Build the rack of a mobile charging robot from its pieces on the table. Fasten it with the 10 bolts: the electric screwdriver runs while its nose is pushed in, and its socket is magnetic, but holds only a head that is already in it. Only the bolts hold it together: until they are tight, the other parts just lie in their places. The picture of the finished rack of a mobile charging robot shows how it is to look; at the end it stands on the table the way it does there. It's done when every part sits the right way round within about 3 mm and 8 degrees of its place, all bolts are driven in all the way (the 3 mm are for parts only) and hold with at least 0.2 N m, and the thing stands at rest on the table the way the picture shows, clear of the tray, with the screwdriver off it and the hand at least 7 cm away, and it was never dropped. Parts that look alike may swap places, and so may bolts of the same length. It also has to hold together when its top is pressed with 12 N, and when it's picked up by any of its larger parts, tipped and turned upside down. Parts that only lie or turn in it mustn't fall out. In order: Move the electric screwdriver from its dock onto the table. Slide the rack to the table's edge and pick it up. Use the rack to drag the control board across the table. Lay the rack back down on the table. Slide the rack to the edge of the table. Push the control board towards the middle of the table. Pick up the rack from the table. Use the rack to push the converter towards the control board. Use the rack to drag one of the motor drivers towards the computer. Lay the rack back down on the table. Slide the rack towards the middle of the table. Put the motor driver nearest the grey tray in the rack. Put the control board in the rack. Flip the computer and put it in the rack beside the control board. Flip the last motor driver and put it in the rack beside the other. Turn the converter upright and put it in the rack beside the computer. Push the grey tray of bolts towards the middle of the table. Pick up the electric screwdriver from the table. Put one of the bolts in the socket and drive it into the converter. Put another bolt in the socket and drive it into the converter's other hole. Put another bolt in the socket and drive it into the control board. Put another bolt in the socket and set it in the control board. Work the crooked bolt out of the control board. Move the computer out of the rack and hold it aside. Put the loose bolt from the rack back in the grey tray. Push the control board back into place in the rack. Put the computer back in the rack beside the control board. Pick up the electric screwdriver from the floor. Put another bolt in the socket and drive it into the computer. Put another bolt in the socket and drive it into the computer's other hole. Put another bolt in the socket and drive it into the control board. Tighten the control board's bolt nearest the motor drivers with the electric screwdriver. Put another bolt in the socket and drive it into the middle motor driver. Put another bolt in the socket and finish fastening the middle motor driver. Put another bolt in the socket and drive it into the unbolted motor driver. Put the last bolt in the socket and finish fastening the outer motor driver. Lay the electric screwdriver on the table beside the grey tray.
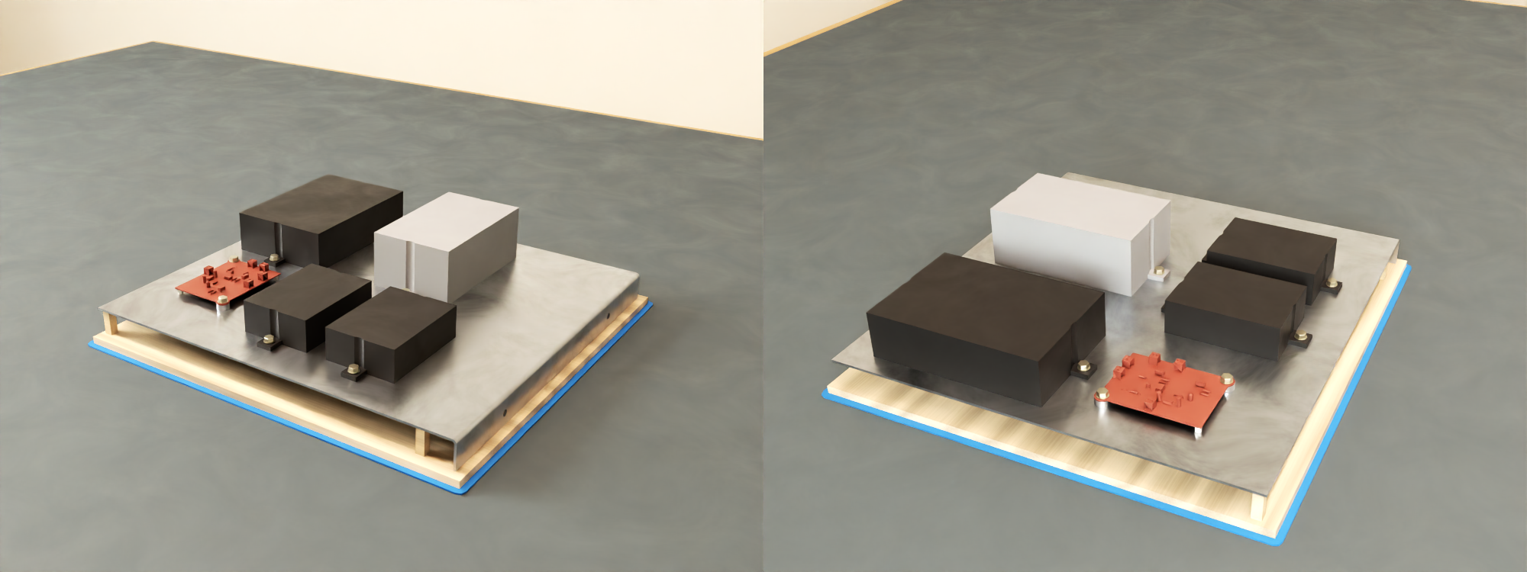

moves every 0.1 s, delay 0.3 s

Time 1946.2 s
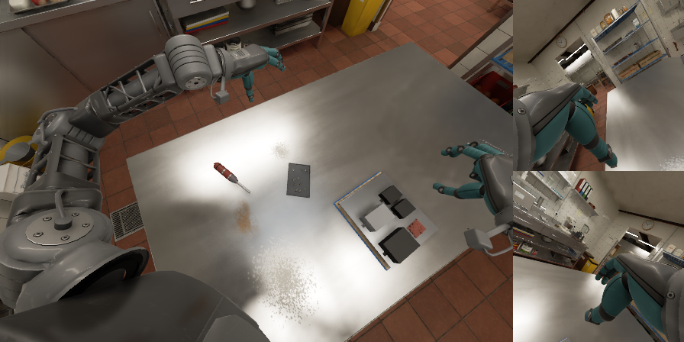C569 R603591288511587548519450585062t515508625i524585625m506585626r490540566e611565154 L501591353538588527430547446096t515512623i521394624m504394625r487393622e382591306 E534568

B484481577
B484484574
B485486570
B486488566
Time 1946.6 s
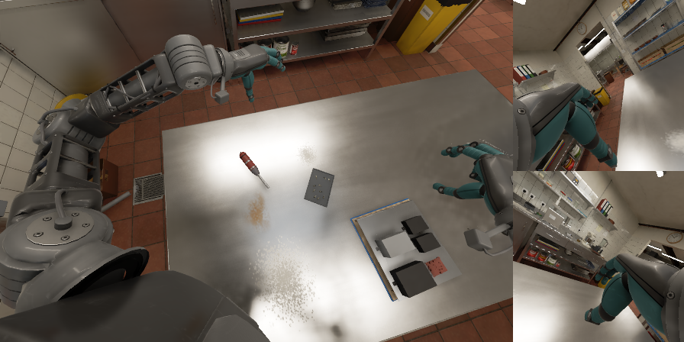C568 R609587291511587548519450585062t515508625i524585625m506585626r490540566e618562157 L507587356538588527430547446096t515512623i521394624m504394625r487393622e388587308 E534568

B487490561
B488492556
B489493551
B490494546
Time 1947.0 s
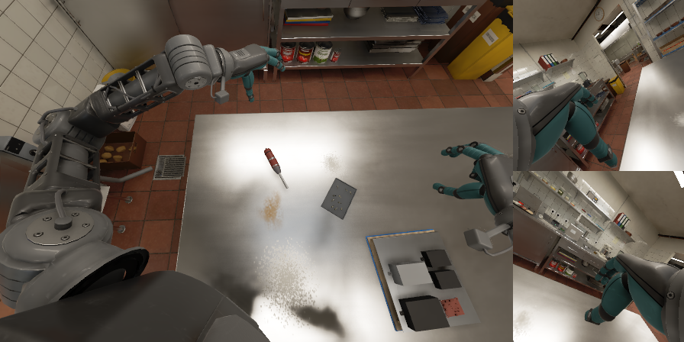C568 R605589289511587548519450585062t515508625i524585625m506585626r490540566e614564156 L502590354538588527430547446096t515512623i521394624m504394625r487393622e384589306 E534568

B491495541
B493497535
B494498529
B495498523
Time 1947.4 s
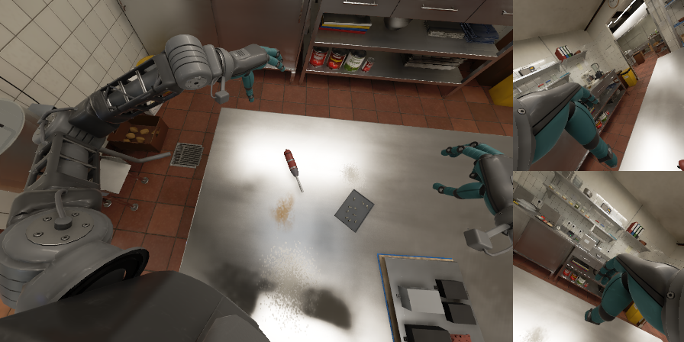C568 R612591287511587548519450585062t515508625i524585625m506585626r490540566e621565153 L510591352538588527430547446096t515512623i521394624m504394625r487393622e392591305 E534568

B497498517
B498499510
hold
hold
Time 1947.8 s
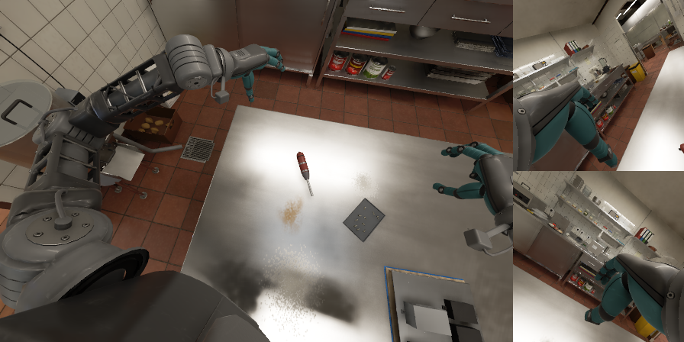C568 R605590288512587548521450584062t515508625i524585625m506585626r490540566e612565154 L504590354538588527429547447096t515512623i521394624m504394625r487393622e385590309 E534568

hold
L501500500
hold
hold
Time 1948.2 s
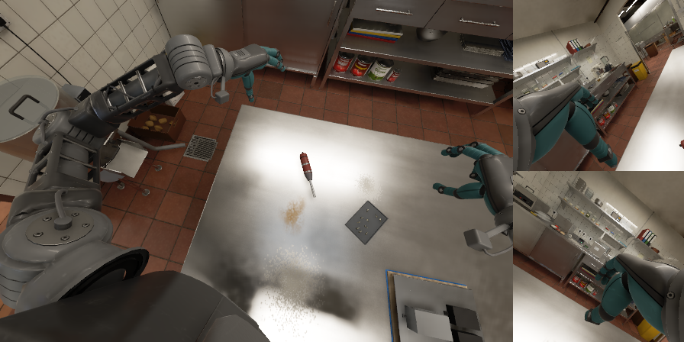C568 R609594290512587548521450584062t515508625i524585625m506585626r490540566e615569156 L508594356538588527429547447096t515512623i521394624m504394625r487393622e388594311 E534568

hold
hold
hold
hold
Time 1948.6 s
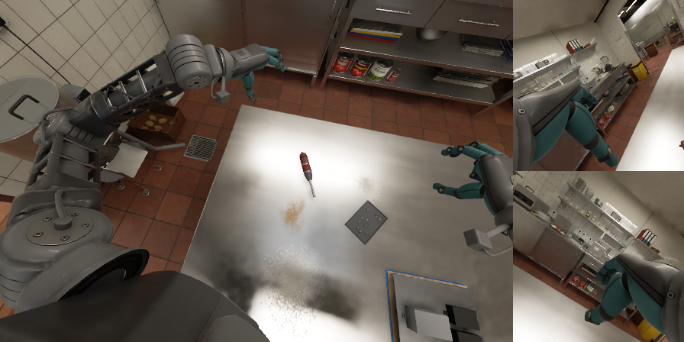C568 R609594290512587548521450584062t515508625i524585625m506585626r490540566e615569156 L508594356538588527429547447096t515512623i521394624m504394625r487393622e388594311 E534568

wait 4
E490497
E465490
E433481
E405473
E395471
E406474
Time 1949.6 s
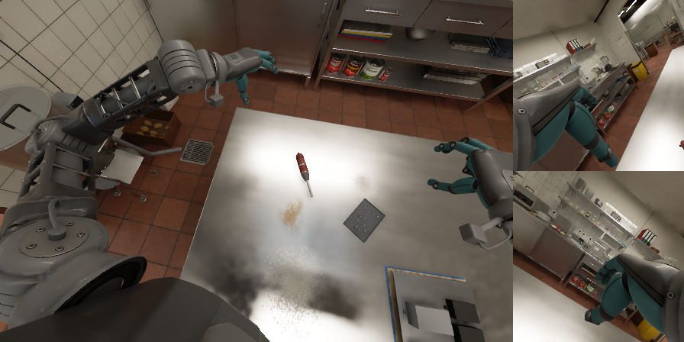C567 R607594294510587549517450585062t515508625i524585625m506585626r490540566e618569160 L503594357537588528431547445096t515512623i521394624m504394625r487393622e386594307 E530567

E436482
hold
hold
hold
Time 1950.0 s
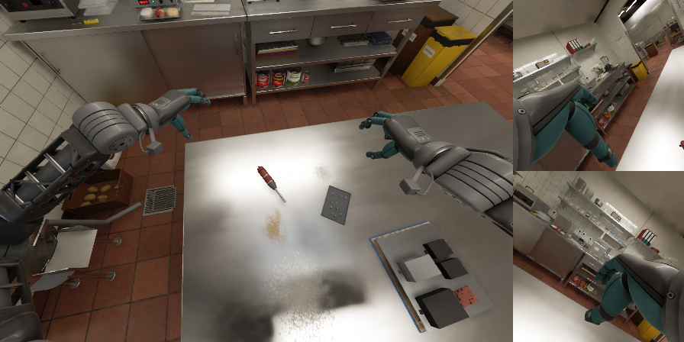C561 R575589325491587549484450585062t515508625i524585625m506585626r490540566e636564206 L455589345524588540457547423096t515512623i521394624m504394625r487393622e365589254 E507560

hold
hold
hold
hold
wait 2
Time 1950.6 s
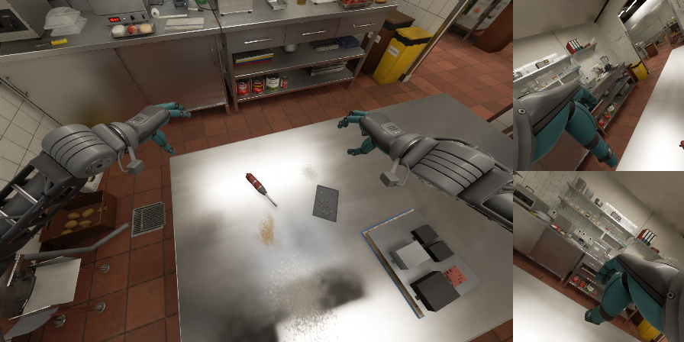C559 R563590333485587548474450583062t515508625i524585625m506585626r490540566e638565222 L442590338519588543466547418096t515512623i521394624m504394625r487393622e364590238 E503559

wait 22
R499501500
R495507501498503500500
R490514502497507501500
R483522503495511502500
R478528504494515502500
R475531504493516502500
R474531504492517502500
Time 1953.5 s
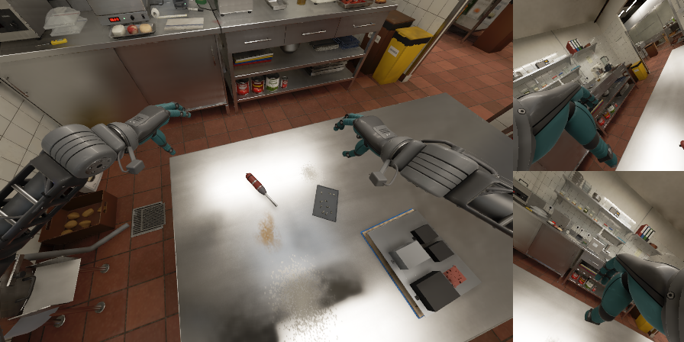C559 R561594334487588546480452586062t515508625i524585625m506585626r490540566e637565225 L442590338519588543467547418096t515512623i521394624m504394625r487393622e364590238 E503559

R474530505492517502500
R473529505492517502500e471506544
R473527505492517502500
R473526505492517502500
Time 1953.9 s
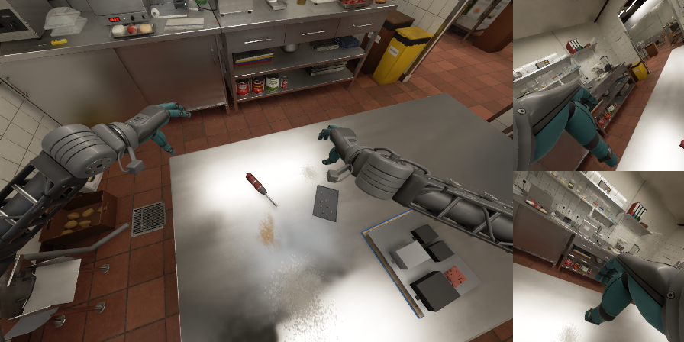C559 R551606335494592538502462592062t515508625i524585625m506585626r490540566e631568240 L442590338519588543467547418096t515512623i521394624m504394625r487393622e364590238 E503559

R470527506492516502500
R466528506493516502500e456511538
R461529507493516501500
R458528508493516501500
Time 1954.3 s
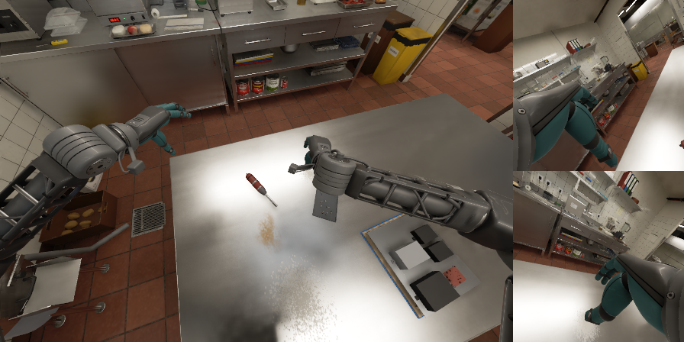C559 R540618337499596529526473593062t515508625i524585625m506585626r490540566e618572257 L442590338519588543467547418096t515512623i521394624m504394625r487393622e364590237 E503559

R455525508492517502500
R454522507492517503500e439514523
R454519508492517502500
R455518509493516502500
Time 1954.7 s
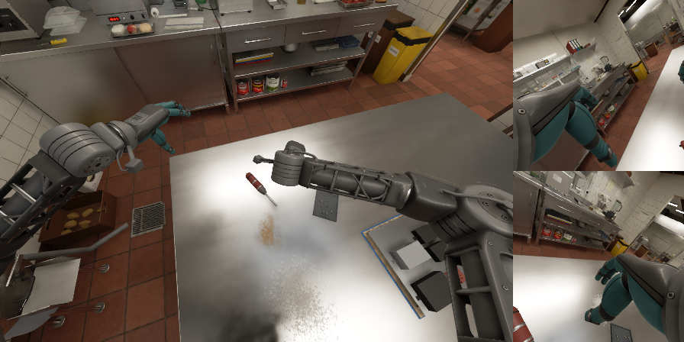C559 R524629339502598518547483587062t515508625i524585625m506585626r490540566e599576272 L442589338519588543467547418096t515512623i521394624m504394625r487393622e364590238 E503559

R457521508493516502500
R462523507493516502500
R471528505495512501500
R481532503498506501500e469511496
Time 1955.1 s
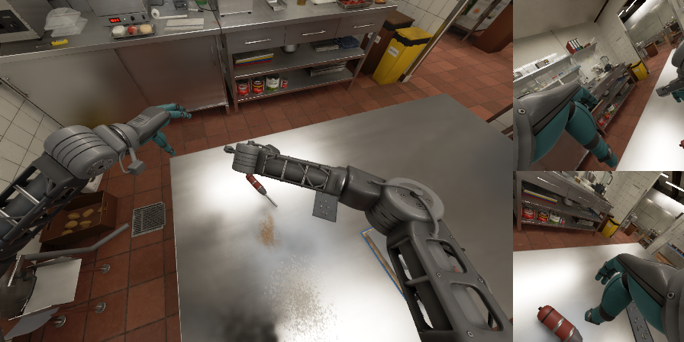C559 R505638342502600506567494574062t515508625i524585625m506585626r490540566e573584280 L442591338519589543466547418096t515512623i521394624m504394625r487393622e364590237 E503559

R492530501
R498524501
R501514501
hold
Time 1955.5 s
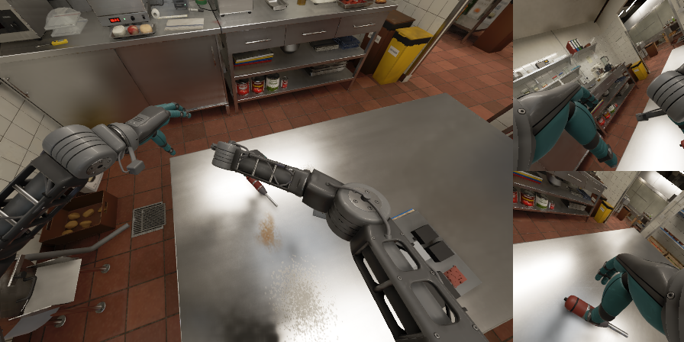C559 R494650344500600500577500564062t515508625i524585625m506585626r490540566e552589279 L442590338519588543466547418096t515512623i521394624m504394625r487393622e364590237 E503559

R500500500
hold
hold
hold
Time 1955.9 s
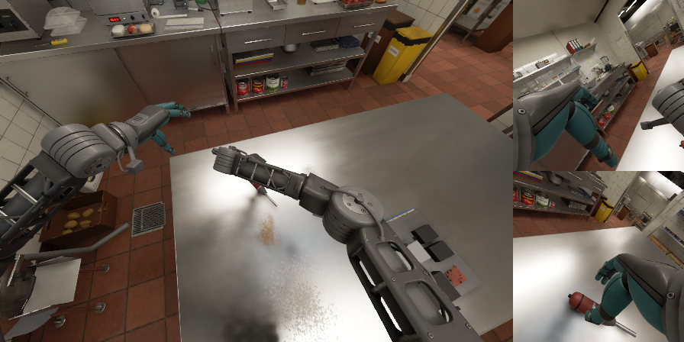C559 R494655344500600500577500564062t515508625i524585625m506585626r490540566e550591278 L442590338519588543467547418096t515512623i521394624m504394625r487393622e364590238 E503559

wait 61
R500503500
R499510500
R498518499
R498523499
R499523499
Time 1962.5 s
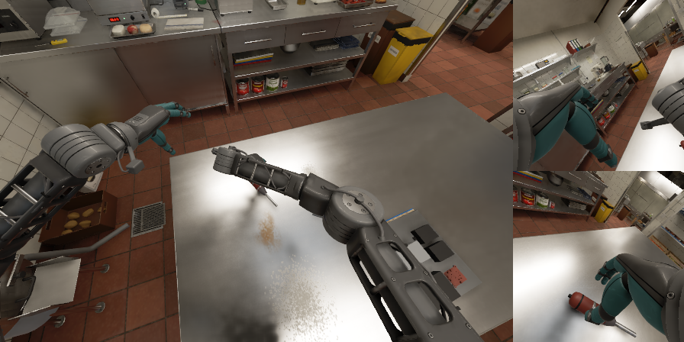C559 R494655344500600500577500564062t515508625i524585625m506585626r490540566e550591278 L442590338519588543467547418096t515512623i521394624m504394625r487393622e364590238 E503559

R500521500
R499518500
R499516500
R500514499
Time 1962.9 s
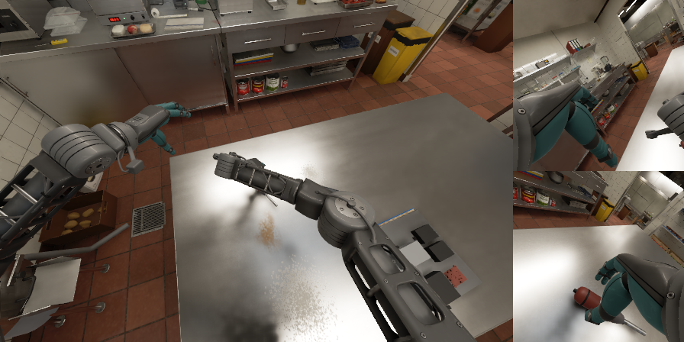C559 R494663344500600500577500564062t515508625i524585625m506585626r490540566e548595277 L442590338519588543467547418096t515512623i521394624m504394625r487393622e364590238 E503559

hold
R500502500
Rt500502500i500498500m500497500
Rt500505500i500495500m500495500
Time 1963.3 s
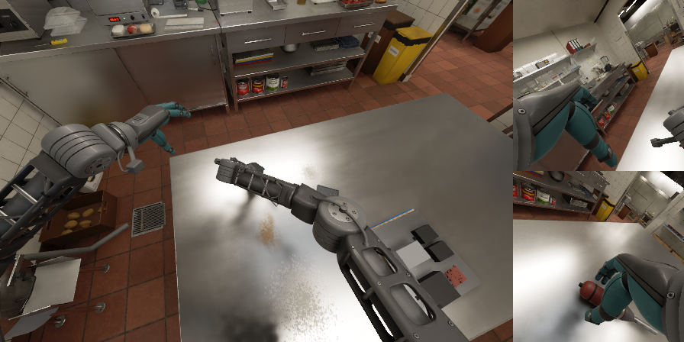C559 R493670344500600500577500564062t515508625i524585625m506585626r490540566e545598275 L442590338519588543466547418096t515512623i521394624m504394625r487393622e364590238 E503559

Rm500495500
Rt500504500i500495500m500494500
Rt500504500i500495500m500494500
Rt500504500i500495500m500494500
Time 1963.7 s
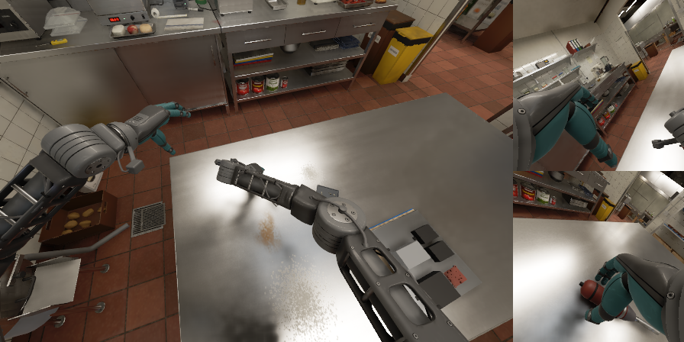C559 R493670344500600500577500564058t515510625i524583625m506583626r490540566e545598275 L442590338519588543467547418096t515512623i521394624m504394625r487393622e364590238 E503559

Rt500504500i500495500m500494500
Rt500504500i500495500m500494500
Rt500505500i500495500m500494500
Rt500505500i500495500m500494500
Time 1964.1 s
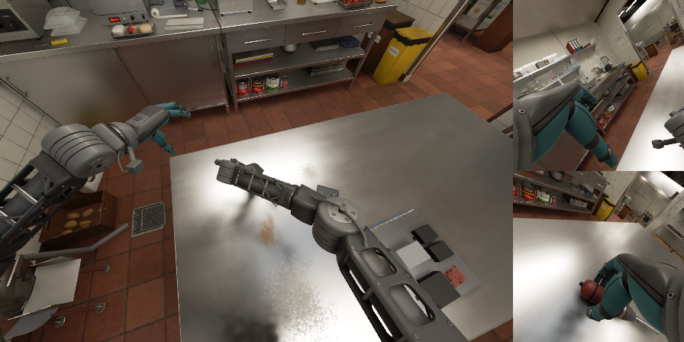C559 R493670344500600500577500564046t515515625i524577626m506575626r490540566e545598275 L442590338519588543467547418096t515512623i521394624m504394625r487393622e364590238 E503559

Rt500505500i500494500m500499499
Rt500505500i500494500
Rt500502500i499499500m500497499
Rt500506499i499497499m500493499r500500499
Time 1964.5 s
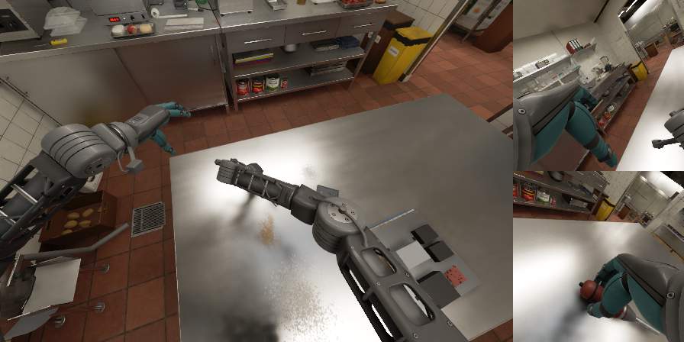C559 R493670344500600500577500564035t515520625i524571626m506570626r490540566e545598275 L442590338519588543467547418096t515512623i521394624m504394625r487393622e364590238 E503559

Rt500511497i499494498m500491498r500500497
Rt501514496i499493498
Rr500500497
Rt501513497r500500497
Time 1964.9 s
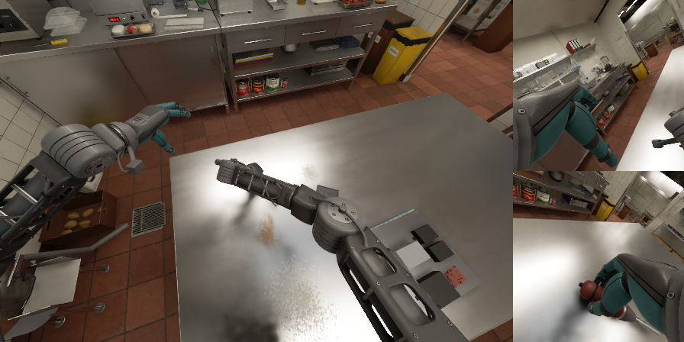C559 R493670344500600500577500564032t515522625i524569626m506569626r490540566e545598275 L442590338519588543467547418096t515512623i521394624m504394625r487393622e364590238 E503559

Rm499492497
Rr500500497
Rr500501497
hold
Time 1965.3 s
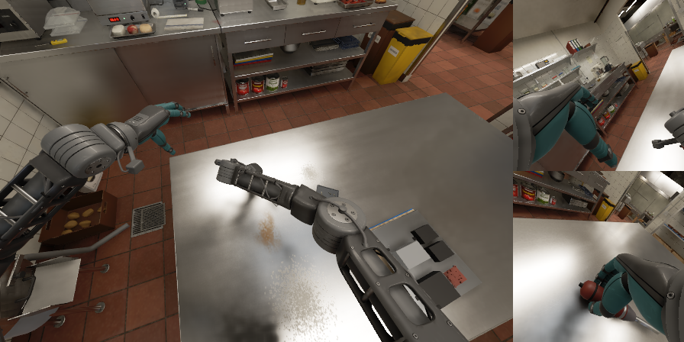C559 R493670344500600500577500564030t515523624i524568625m507568626r490540562e545598275 L442590338519588543467547418096t515512623i521394624m504394625r487393622e364590238 E503559

Rr500501498
Rr500501498
hold
Rr500501499
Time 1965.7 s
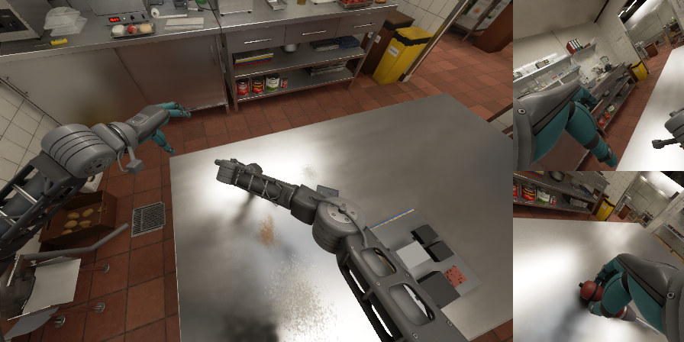C559 R493670344500600500577500564030t515523624i524568625m506568626r490541558e545598275 L442590338519588543467547418096t515512623i521394624m504394625r487393622e364590238 E503559

Rr500501499
Rr500501499
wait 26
Rt502512498
hold
hold
Rt502513497m500493498
hold
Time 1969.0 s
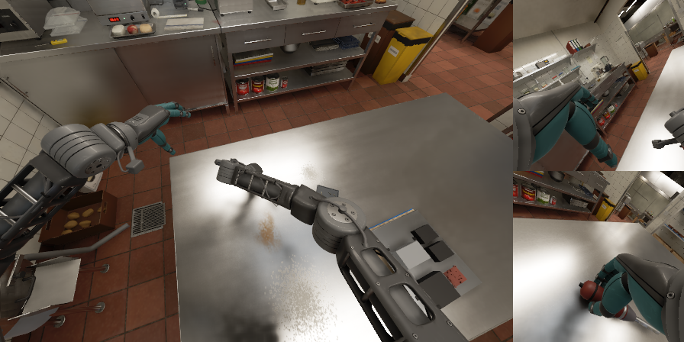C559 R493670344500600500577500564030t515523624i524568625m506568626r490543556e545598275 L442590338519588543467547418096t515512623i521394624m504394625r487393622e364590238 E503559

hold
R498497497500498500500
R495490492500494500500e511493505
R493483488500490500500
